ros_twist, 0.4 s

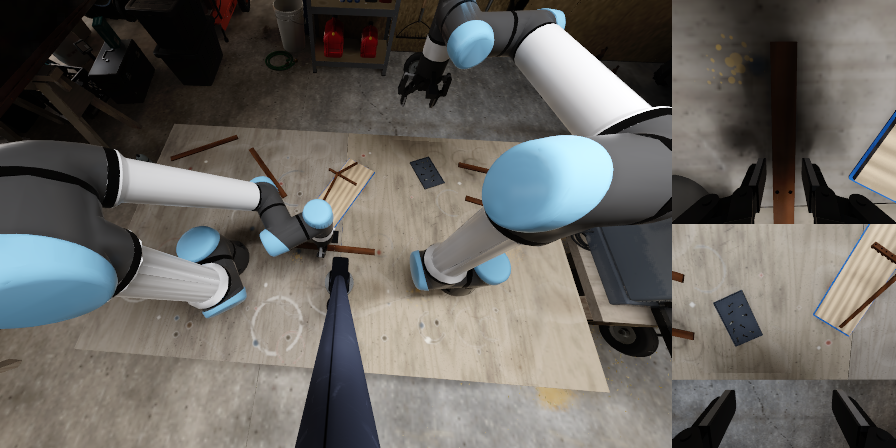R 559 -219 306, 0 0 -100, 0 100 0, 85. L 133 66 41, 1 0 -100, 100 -3 1, 35. Camera -103 4 839, 37 3 -93, 7 -100 0

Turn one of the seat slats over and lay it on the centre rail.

right_twist: {linear: {x: 0.000, y: 0.000, z: 0.000}, angular: {x: 0.00, y: 0.00, z: 0.00}}
right_gripper: {position: 0.085}
left_twist: {linear: {x: 0.000, y: -0.001, z: -0.025}, angular: {x: 0.00, y: 0.00, z: 0.00}}
left_gripper: {position: 0.035}
